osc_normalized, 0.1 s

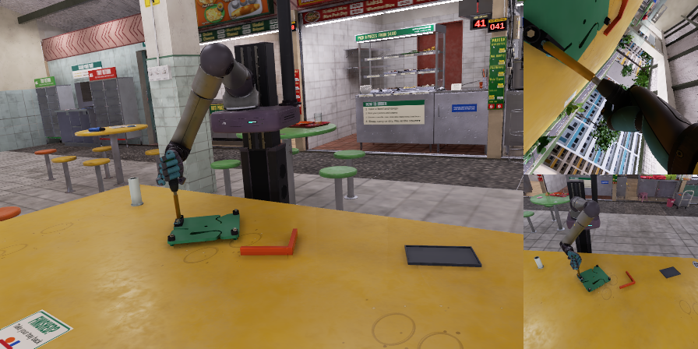R 560 -50 174, 96 -24 -12, 23 97 -7, 0, tips 35 64 102, 20 39 66, 6 38 66, -10 35 61, -23 35 56. Base. Camera 1481 742 421, -88 -42 -22, -41 91 -8

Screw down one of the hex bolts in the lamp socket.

[-0.001, 0.003, -0.007, 0.000, 0.000, 0.000, 1.00, 0.000, 0.000, 0.000, 0.000, 0.000, 0.000, 0.000, 0.000, 0.000, 0.000, 0.000, 0.000, 0.000, 0.000, 0.000, 0.000, 0.000, 0.000]
